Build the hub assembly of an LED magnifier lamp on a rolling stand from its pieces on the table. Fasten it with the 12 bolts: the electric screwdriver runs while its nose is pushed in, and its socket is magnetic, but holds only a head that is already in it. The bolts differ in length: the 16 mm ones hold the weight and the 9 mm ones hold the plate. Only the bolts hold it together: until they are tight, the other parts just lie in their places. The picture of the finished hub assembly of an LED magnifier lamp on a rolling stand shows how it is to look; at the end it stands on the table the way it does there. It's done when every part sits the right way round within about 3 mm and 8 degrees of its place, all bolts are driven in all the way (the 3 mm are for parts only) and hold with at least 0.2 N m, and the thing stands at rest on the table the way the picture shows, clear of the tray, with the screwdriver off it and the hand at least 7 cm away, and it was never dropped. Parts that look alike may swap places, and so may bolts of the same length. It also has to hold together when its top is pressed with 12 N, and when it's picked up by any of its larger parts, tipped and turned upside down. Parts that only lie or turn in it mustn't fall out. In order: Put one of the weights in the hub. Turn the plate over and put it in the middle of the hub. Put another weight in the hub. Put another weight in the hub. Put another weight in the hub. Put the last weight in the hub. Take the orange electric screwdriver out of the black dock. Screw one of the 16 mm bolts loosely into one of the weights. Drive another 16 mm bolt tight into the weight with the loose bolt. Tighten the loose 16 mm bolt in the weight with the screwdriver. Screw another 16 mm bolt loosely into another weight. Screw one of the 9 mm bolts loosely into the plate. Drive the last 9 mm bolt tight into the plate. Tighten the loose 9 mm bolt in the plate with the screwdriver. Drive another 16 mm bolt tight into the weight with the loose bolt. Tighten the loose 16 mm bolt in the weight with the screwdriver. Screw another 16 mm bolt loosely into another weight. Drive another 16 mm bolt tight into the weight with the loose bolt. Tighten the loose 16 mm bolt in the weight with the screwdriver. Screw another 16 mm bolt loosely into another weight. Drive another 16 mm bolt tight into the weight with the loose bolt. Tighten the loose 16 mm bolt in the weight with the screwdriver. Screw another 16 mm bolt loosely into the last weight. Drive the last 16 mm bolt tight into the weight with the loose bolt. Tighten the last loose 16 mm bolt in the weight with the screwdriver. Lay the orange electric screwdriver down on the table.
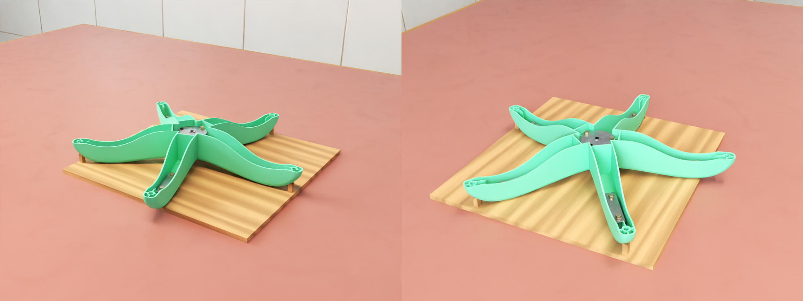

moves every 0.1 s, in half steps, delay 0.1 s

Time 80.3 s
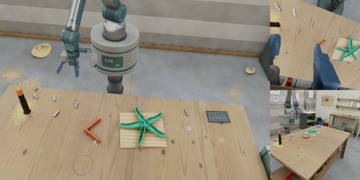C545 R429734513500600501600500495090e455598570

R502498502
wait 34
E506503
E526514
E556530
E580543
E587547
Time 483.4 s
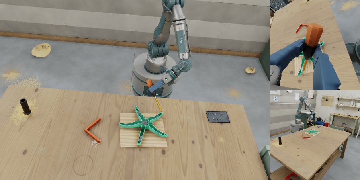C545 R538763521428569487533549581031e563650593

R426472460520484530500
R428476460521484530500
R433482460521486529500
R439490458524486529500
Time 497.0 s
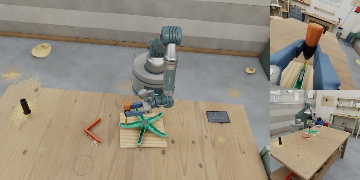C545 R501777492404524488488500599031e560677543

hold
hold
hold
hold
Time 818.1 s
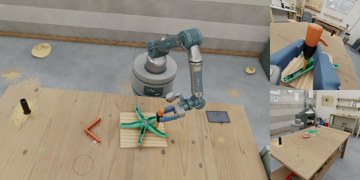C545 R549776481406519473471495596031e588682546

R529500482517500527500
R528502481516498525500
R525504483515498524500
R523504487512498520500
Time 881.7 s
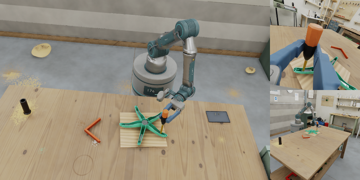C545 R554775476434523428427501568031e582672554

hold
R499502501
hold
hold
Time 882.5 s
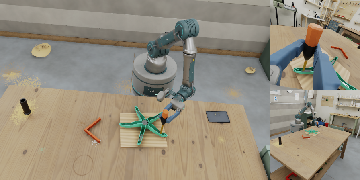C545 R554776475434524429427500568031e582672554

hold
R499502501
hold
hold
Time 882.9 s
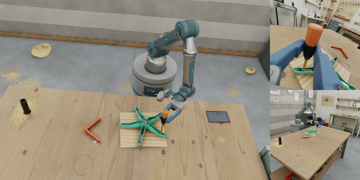C545 R554776475434524429427500568031e582672554

hold
hold
hold
hold
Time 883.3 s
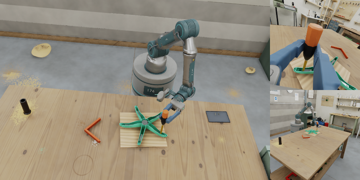C545 R554776475434524429427500568031e582673554

R499502501
hold
hold
hold
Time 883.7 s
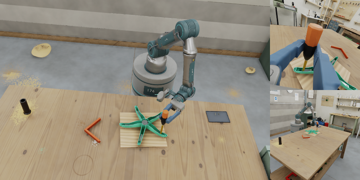C545 R554776475434524429427500568031e582673554

hold
hold
R500502503
hold
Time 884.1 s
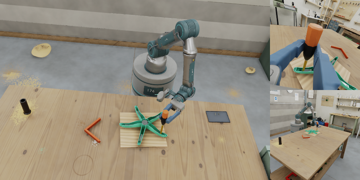C545 R554776475434524429427500568031e582673554

hold
R499502501
hold
hold
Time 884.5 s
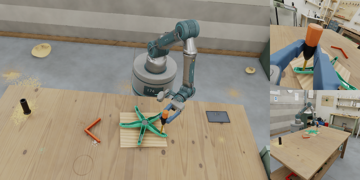C545 R554776475434523429427500568031e583673554

hold
hold
R499502501
hold
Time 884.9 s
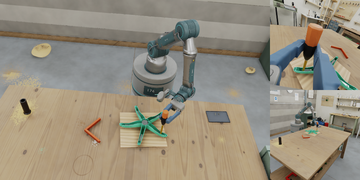C545 R554776475434523429427500568031e583673554

hold
R499502501
hold
hold
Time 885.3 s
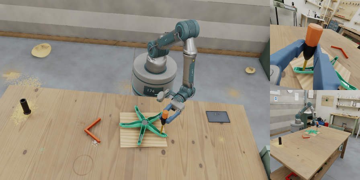C545 R554777475434523429427500568031e583673554

hold
R497502503
hold
hold
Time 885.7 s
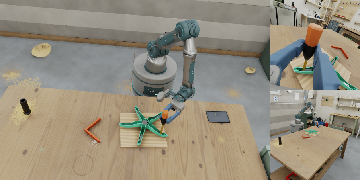C545 R554777475434524429427500568031e583673553

hold
R500502503
hold
hold
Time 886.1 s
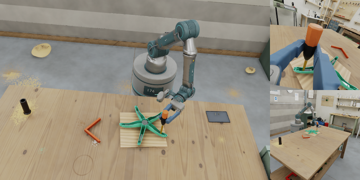C545 R554777475434523429427501568031e583673553

hold
hold
hold
hold
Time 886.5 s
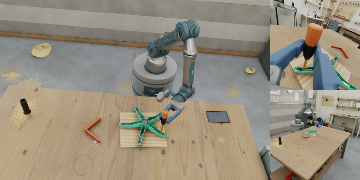C545 R554777475434523429427500568031e583673553

R499502501
R499504501
hold
hold
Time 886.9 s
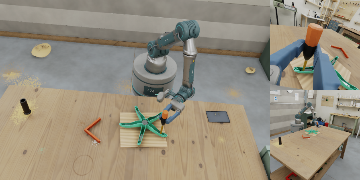C545 R554777475434523429427500568031e583673553

hold
hold
hold
hold
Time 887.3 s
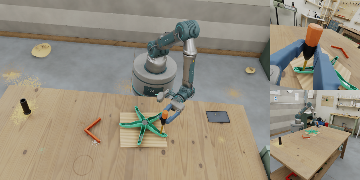C545 R554777475434523429427500568031e583673553

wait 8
R500500503
R499496501
R504494499503500503500
R513496493508500512500
R523498487513500521500
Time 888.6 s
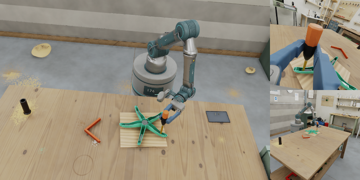C545 R555776475433523429427498568031e583673553

R530498483516500526500
R530498484516500526500
R529502486517498525500
R524502486515498522500
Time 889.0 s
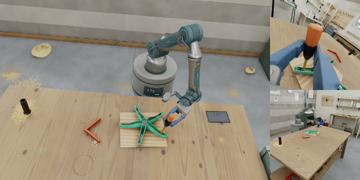C545 R561776471429518432430478568031e588678551

R521504488514498520500
R514502492510498514500
R505496497
R500488500
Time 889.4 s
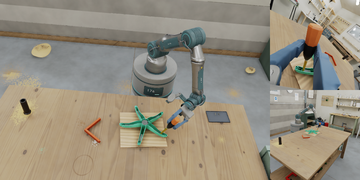C545 R566777468427515433433464565031e592682549

R500480500
R502474500
R504470499
R491470508495504497500
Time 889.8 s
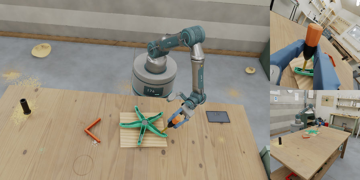C545 R566774468428515433433463564031e591680550

R471474518490508488500
R452480527484510481500
R448482531483512478500
R449488534483514478500
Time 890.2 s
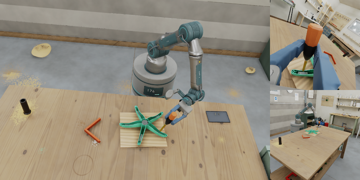C545 R560769471426517435433475570031e588675553

R452494534485514478500
R452500532485512479500
R450506533484512479500
R461506528488510484500
